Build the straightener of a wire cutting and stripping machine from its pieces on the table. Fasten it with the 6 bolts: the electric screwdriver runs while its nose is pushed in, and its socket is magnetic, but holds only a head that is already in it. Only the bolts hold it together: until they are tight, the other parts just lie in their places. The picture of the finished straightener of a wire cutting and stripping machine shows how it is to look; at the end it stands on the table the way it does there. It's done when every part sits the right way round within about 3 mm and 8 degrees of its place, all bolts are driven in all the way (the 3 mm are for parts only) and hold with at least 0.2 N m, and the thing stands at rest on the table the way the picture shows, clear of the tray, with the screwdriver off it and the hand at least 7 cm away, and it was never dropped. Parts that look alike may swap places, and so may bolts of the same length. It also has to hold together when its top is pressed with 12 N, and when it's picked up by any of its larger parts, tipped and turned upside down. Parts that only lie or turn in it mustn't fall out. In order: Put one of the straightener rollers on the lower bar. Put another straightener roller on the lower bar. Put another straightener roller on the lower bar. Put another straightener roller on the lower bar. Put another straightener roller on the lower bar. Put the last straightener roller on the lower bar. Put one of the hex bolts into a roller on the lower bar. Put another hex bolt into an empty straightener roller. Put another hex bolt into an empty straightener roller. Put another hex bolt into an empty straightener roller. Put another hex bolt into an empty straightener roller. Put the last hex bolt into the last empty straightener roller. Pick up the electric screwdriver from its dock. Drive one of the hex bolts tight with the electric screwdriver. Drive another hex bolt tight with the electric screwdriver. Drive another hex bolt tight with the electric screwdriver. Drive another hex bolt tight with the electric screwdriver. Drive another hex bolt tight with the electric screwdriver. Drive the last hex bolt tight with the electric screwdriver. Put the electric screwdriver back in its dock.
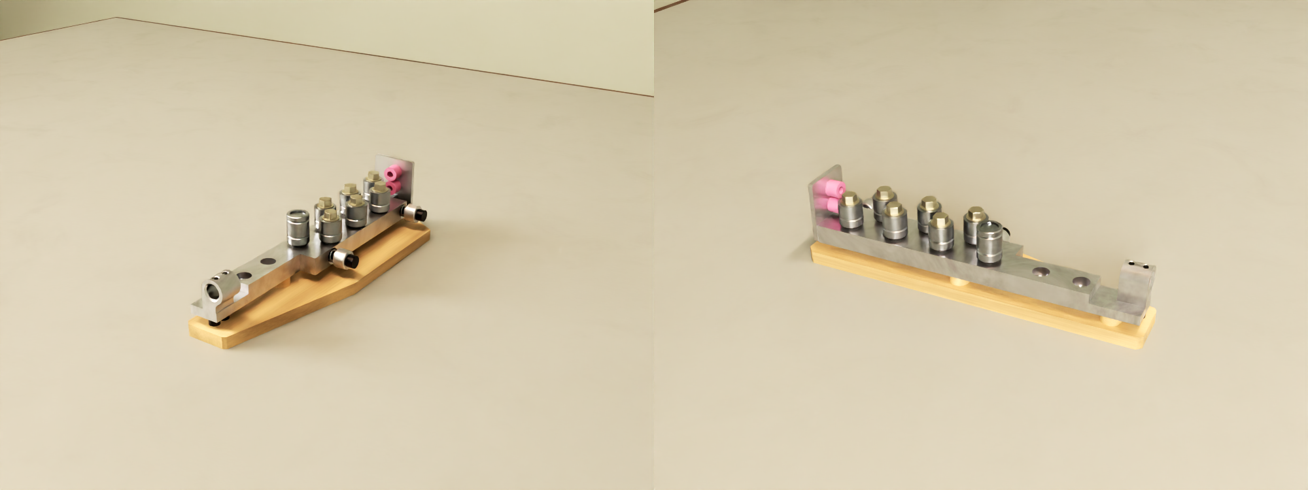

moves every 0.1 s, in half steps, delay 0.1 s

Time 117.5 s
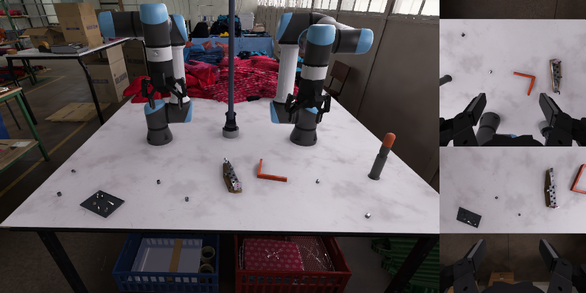C531 R453576440500600500600500497085 L573591440500600500400500503085

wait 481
L500500500500500500460
L503506501500500500460
L505516502500502500460
L514532504502506499473
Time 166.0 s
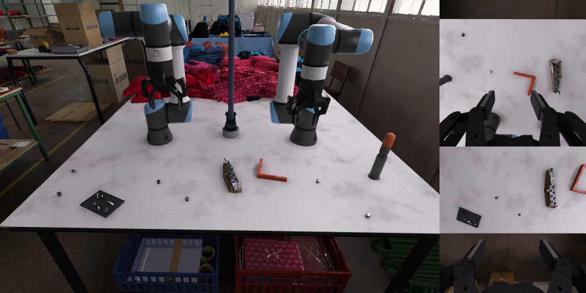C531 R453576440500600500600500497085 L573592440500600500400500503037

L522550507504512498500
L530570509505518497500
L536582512506524494500
L541590517508526494500
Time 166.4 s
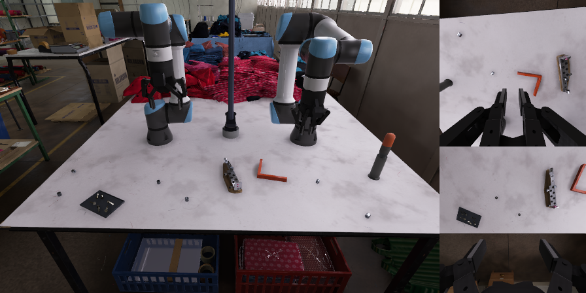C531 R453576440500600500600500497085 L577602441501600502401501512021

L544594522509526495500
L546598523507526496500
L545596521507526496500
L547594520509526495500
